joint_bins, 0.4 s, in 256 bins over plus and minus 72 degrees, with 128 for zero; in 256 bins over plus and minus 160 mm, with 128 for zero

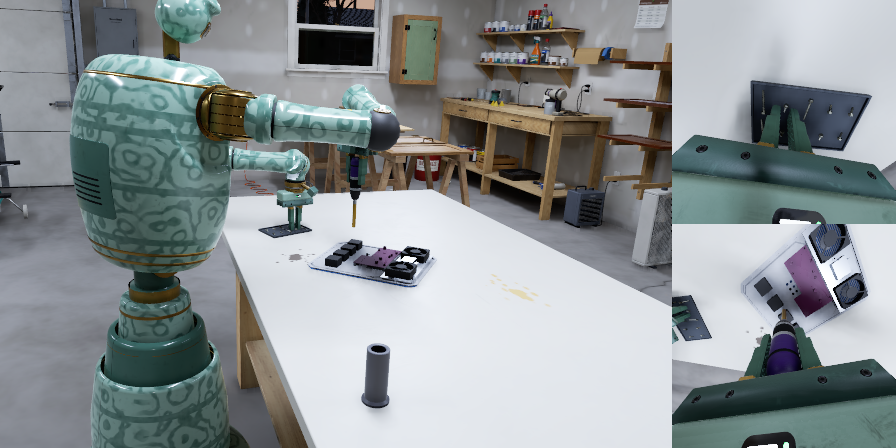R joints 91 50 -78 105 129 -121 -80, 485 -249 232, 0 0 -100, -7 -100 1, 32. L joints 63 6 -64 59 83 -106 153, 551 54 15, 0 0 -100, -96 28 0, 12. Torso joints 307. Base. Camera -716 -1223 557, 72 63 -28, 66 -75 4

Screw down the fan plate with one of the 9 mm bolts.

124 129 134 125 128 135 120 0 128 128 128 127 128 128 128 0 128 128 128 128
